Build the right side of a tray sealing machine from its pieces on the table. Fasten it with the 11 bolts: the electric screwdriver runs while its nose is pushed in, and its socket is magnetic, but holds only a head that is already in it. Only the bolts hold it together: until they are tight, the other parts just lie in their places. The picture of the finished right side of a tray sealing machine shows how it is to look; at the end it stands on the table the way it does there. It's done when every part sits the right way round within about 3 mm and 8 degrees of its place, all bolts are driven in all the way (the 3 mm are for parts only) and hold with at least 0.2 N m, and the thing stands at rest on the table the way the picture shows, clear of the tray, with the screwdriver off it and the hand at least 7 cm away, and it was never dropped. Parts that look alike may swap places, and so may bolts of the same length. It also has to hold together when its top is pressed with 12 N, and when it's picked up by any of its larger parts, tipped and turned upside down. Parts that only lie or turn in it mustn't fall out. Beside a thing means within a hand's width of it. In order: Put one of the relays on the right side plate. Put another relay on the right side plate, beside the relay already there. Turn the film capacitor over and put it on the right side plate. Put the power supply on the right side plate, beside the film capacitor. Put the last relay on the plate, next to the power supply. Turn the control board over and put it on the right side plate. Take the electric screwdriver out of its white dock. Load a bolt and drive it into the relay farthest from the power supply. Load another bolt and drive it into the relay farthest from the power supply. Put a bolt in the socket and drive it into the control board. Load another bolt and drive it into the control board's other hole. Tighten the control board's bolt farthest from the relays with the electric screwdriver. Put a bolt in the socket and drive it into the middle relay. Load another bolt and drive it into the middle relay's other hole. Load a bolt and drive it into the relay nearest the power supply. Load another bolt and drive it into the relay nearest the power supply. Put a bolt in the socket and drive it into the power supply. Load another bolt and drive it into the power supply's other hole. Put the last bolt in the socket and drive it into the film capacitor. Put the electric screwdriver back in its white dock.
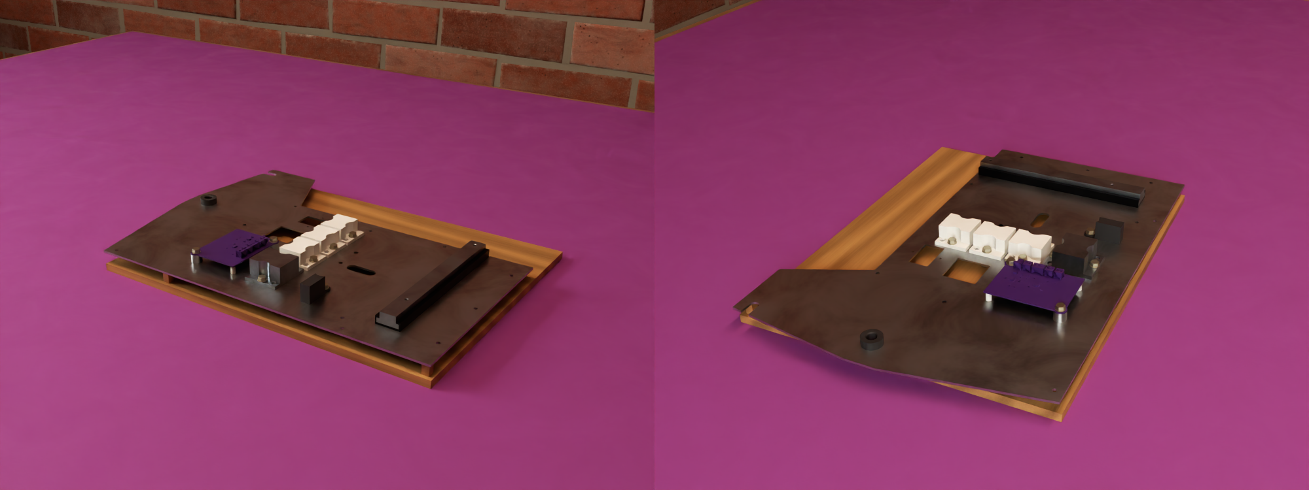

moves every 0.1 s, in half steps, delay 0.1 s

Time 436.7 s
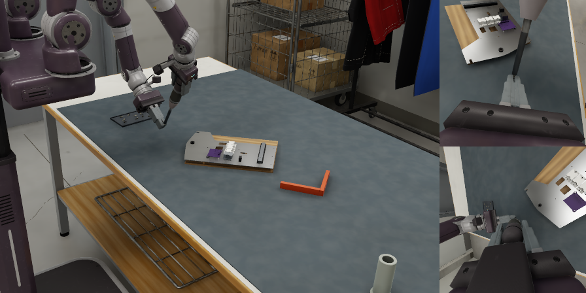C527 R470656663489583554566547441039e439554607 L453698677552566446428500431002e405594698

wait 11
R497498499
R501488497
R506478493
R511474495 L497498499497500497500
R510476498 L498500501493500494500
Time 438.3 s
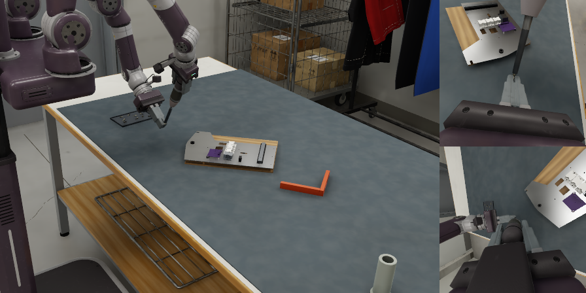C527 R471654662489583554566547441039e439553607 L454697677552566445428500431002e405594698

R506484499 L500502500493500494500
R502492499 L500502500496500495500
hold
hold
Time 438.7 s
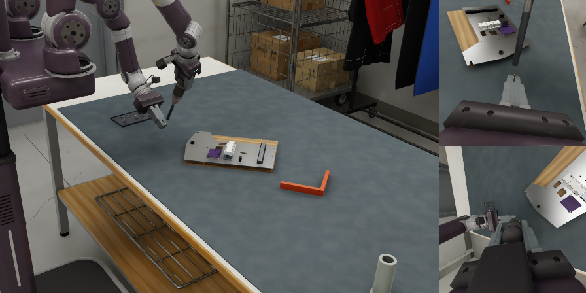C527 R472651662489584554566547441039e439552606 L454698678554561442427500431002e404597699

hold
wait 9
R497498497
R493502499
R489508501
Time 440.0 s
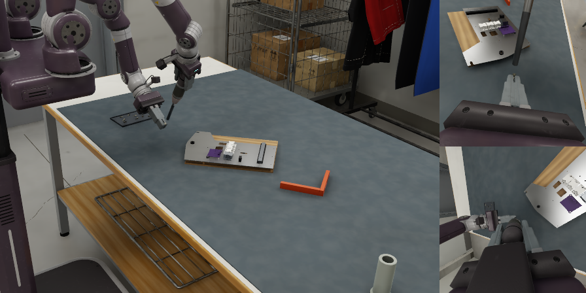C527 R472651662489584554566547441039e439552606 L454698678554561442427500431002e404597699

R487512501
R490510502
R495506503 L497496499
R496504502
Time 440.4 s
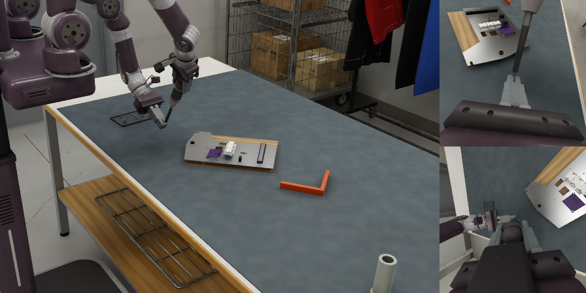C527 R471654663489583554566547441039e439553607 L454698678554561442427500431002e404597699

R496502502
hold
R497496499
R497496499
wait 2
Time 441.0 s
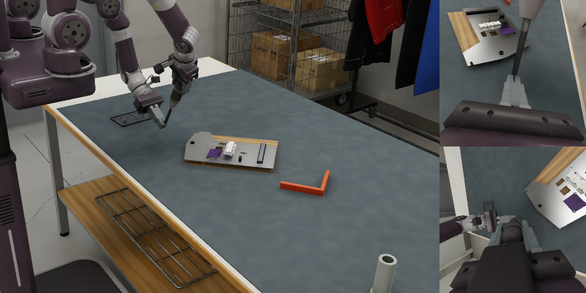C527 R470655663489584554566547441039e439554608 L454698678554561442427500431002e404597699

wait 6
R497498499
R496500500
R496502500
R495504503
R495504503
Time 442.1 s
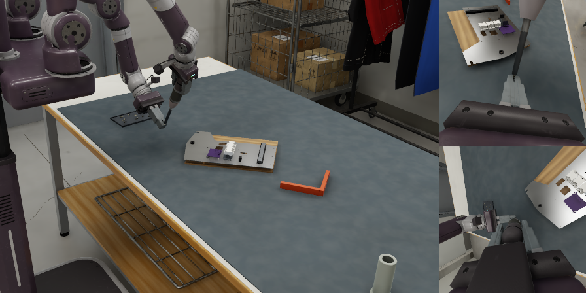C527 R470656663489584554566547441039e439554608 L454698678554562443428500431002e404597699

R495504503
hold
hold
hold
